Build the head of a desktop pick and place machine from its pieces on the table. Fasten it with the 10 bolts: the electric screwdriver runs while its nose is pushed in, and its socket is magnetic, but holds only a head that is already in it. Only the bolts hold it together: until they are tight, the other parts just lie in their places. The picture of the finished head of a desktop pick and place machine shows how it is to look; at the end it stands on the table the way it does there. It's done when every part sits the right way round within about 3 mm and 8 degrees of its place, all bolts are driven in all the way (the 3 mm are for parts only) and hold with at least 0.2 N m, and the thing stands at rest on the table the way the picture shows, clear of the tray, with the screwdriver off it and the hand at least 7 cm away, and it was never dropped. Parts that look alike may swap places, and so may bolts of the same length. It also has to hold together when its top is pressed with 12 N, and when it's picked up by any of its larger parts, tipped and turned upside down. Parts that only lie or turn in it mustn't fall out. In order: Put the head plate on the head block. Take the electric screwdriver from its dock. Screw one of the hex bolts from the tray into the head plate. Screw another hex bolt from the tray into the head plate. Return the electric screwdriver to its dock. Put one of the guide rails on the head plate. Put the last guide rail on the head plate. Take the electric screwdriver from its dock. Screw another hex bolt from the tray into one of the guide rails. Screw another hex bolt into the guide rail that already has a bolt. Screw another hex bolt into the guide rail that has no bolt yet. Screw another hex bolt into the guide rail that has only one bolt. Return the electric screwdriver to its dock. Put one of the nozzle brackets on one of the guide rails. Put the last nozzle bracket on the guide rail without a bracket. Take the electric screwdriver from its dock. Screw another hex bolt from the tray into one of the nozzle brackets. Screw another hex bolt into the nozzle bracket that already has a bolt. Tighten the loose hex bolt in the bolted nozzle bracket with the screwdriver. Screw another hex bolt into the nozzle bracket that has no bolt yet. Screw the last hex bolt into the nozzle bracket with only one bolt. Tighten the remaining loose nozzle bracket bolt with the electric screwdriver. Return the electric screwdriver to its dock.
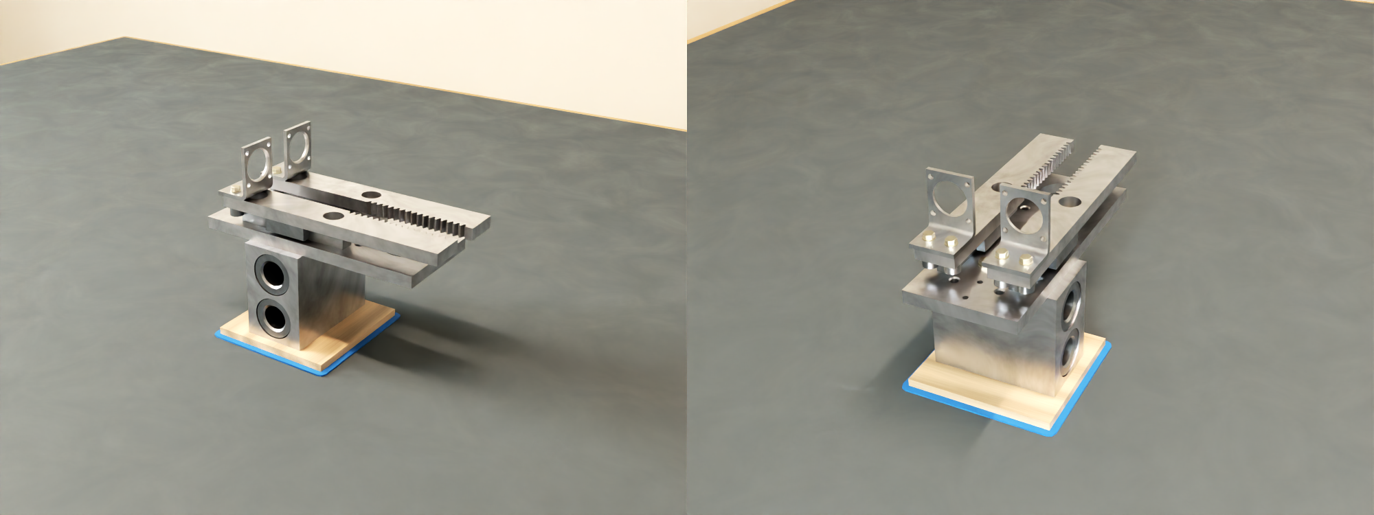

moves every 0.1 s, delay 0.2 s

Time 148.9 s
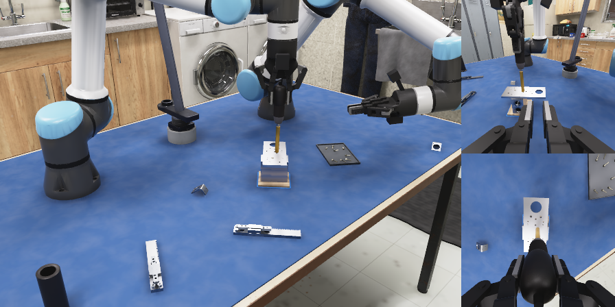C526 R533587511500600500600500494035 L587598522401515506506500600012

R500504500
hold
hold
hold
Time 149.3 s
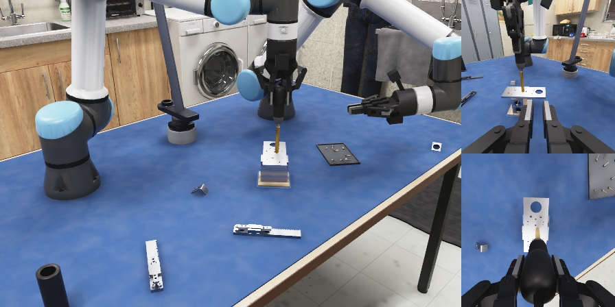C526 R533587511500600500600500494035 L587598522401515506506500600012

R500505500
hold
hold
hold
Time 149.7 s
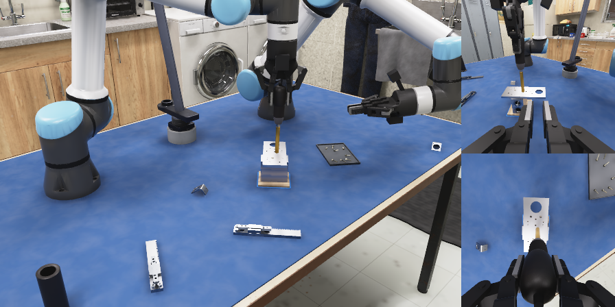C526 R533587511500600500600500494035 L587598522401515506506500600012

hold
hold
hold
R499505500
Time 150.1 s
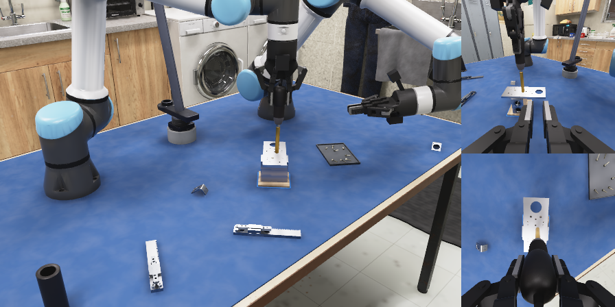C526 R533587511500600500600500494035 L587598522401515506506500600012

hold
R500504500
hold
hold
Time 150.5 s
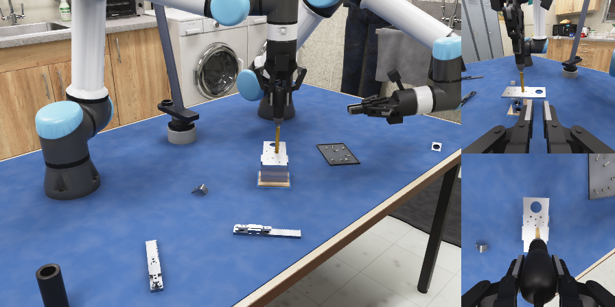C526 R533587511500600500600500494035 L587598522401515506506500600012

R500505500
hold
hold
hold
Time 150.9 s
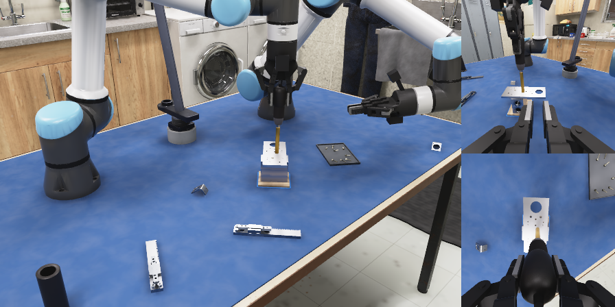C526 R533588511500600500600500494035 L587598522401515506506500600012

hold
hold
hold
hold
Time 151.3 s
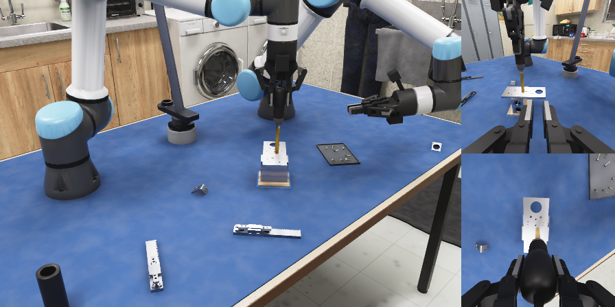C526 R533588511500600500600500495035 L587598522401515506506500600012

hold
R500505500
hold
hold
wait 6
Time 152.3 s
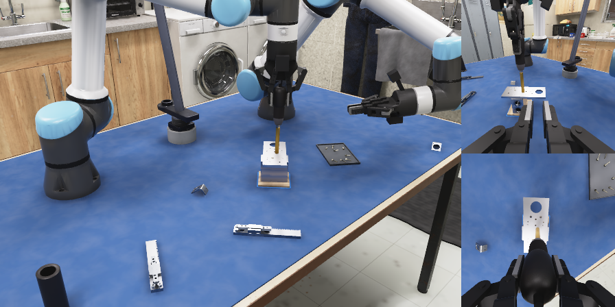C526 R533588511500600500600500494035 L587598522401515506506500600012

hold
hold
hold
hold
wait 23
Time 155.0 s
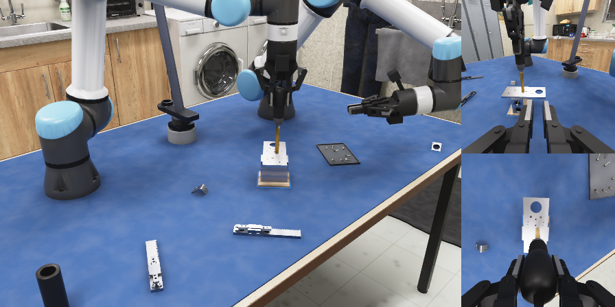C526 R533588511500600500600500494035 L587598522401515506506500600012

hold
hold
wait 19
L499500499
R500503500 L497502496500500498500
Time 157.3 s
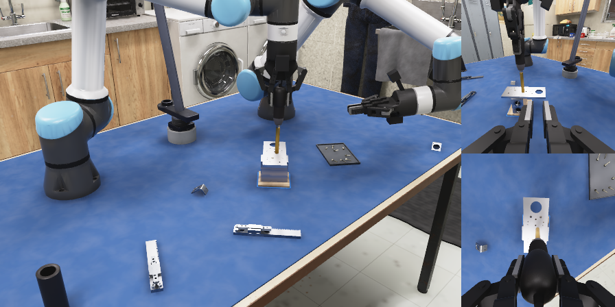C526 R533588511500600500600500494035 L587598522401515506506500600012

R499500500 L493504491500501495530
R499495500 L486506483499501491500
R499491499 L481508477499500488500
R498485498 L477510473499500485500
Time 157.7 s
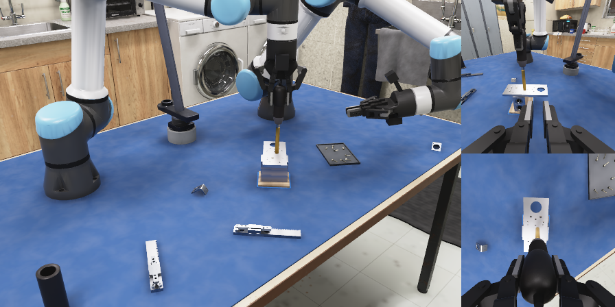C526 R533586511500600500600500494035 L583600518403522507507500600039

R496481495500501500500 L475511470498500484500
R489484487500503500500 L474511468498500483500
R481488478500506500500 L475512469498500483500
R474492470500507500500 L475511469498500482500
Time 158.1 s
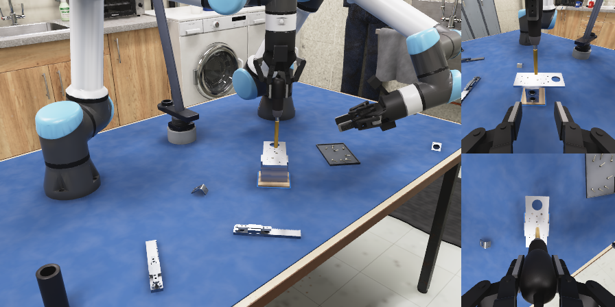C526 R531580508501600500600499492035 L573605505410543508509500600042

R469495465500508501500 L475511469498500482500
R466497463500509501500 L474511469497500483500
R466497462499510500500 L474511469497500483500
R467496462499509500500 L475510469497499482500
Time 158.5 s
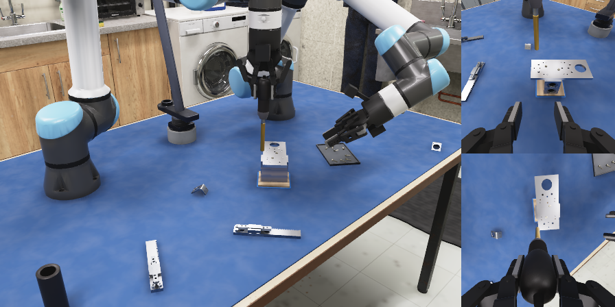C526 R518578493501600501598499480035 L562610492423564508510500599042

R466496462499509501500 L476511469498499482500
R466497462500509501500 L475511469498500483500
R467497462500509501500 L475511469497500483500
R467496462499509501500 L475511469497500483500
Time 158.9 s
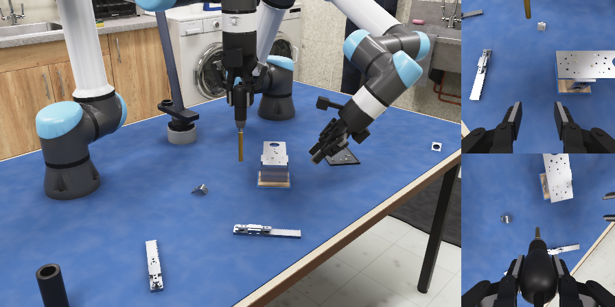C526 R503577477501600501594499466035 L551615478442581506511500599042

R467496463499509501500 L476511469498500483500
R466496462499509500500 L476511469498500483500
R467497462499509500500 L476511469497500483500
R467497462499509501500 L475511469497500483500
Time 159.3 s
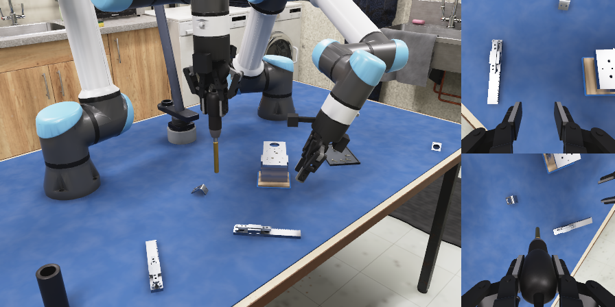C526 R488576460501600500589499454035 L540619465463593504512500599042

R467497462500509501500 L476511469498500483500
R467496462500509501500 L477511470498501483500
R467497463499509501500 L479511473498501485500
R466497461499510501500 L483511479498500488500
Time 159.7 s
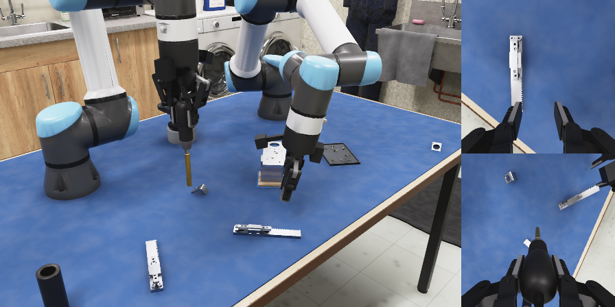C526 R474575443501600500581499442035 L530624451487599502513500599042

R467496462499509500500 L490512486498500492500
R467496462500509500500 L495511493
R467496461500509501500 L497511498499500498500
R467497462499509501500 L500507499
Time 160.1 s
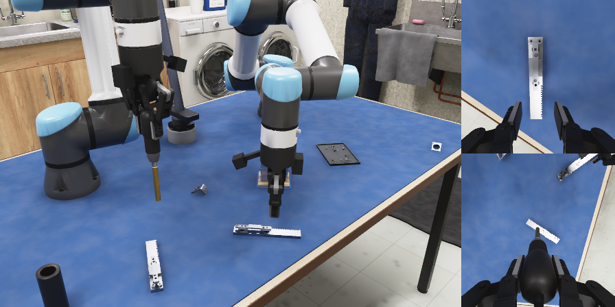C526 R459573427501600500572499431035 L524629445499600501513500599042

R466498462499509501500 L500504500
R467497462499509501500 L501502500
R468497462500509500500
R466497461500509500500
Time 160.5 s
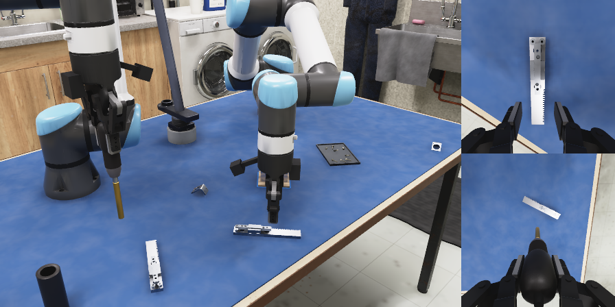C526 R444572410500600499562499422035 L524631445500600500513500599042

R467497463499509501500
R469497464499509501500
R472499467500508500500
R477502474500506500500
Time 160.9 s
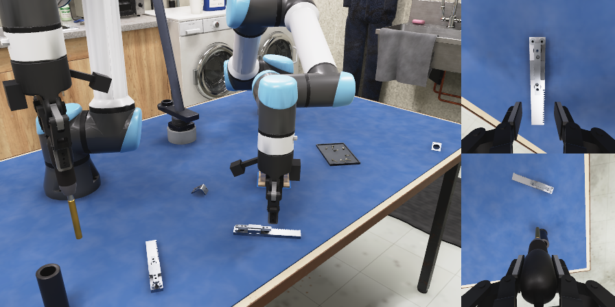C526 R429571394500600499551499414035 L524631445500600500513500599042

R484506483499504501500
R493509491499502501500
R498510497
R500507500
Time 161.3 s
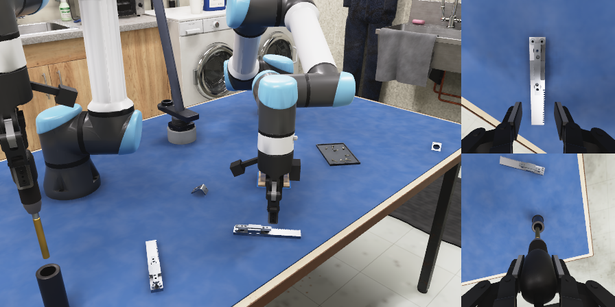C526 R422574385500600499545499410035 L524631445500600500513500599042

R501503501
R501501501
R500500500
hold
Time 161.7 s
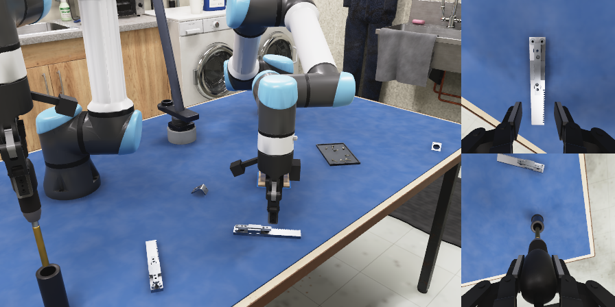C526 R422576385500600499545499411035 L524631445500600500513500599042

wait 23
R500501500
R500504500
R500510500
R500515500
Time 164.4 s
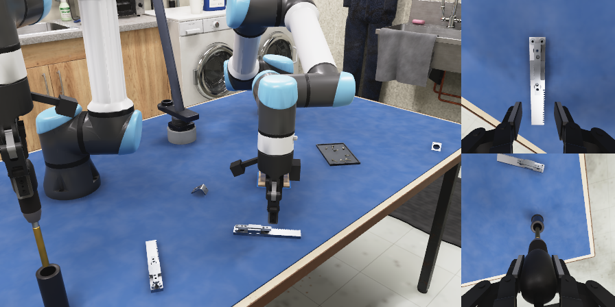C526 R422577385500600499545499411035 L524631445500600500513500599042

R500521500
R500526500
R500530500
R500532500
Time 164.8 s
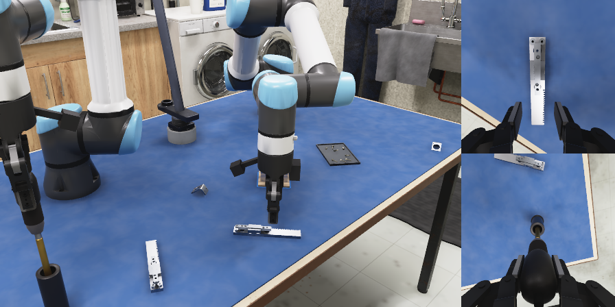C526 R422585385500600499545499411035 L524631445500600500513500599042

R500532501
R500528501
R500520500
R500514500
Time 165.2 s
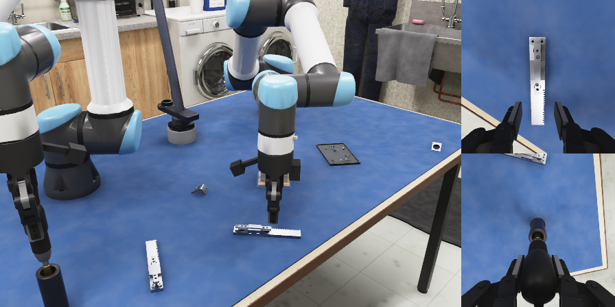C526 R422599385500600499545499411035 L524631445500600500513500599042

R500508500
R500504500
hold
R500500500
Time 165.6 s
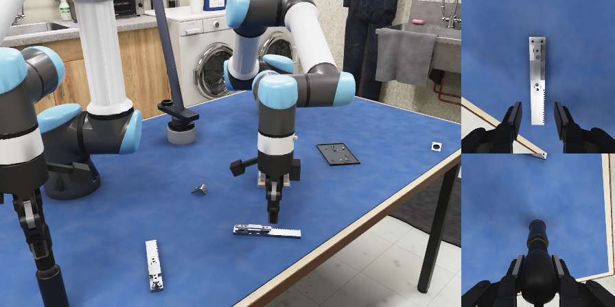C526 R422605385500600499545499411035 L524631445500600500513500599042

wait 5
R500501500500500500520
hold
hold
hold
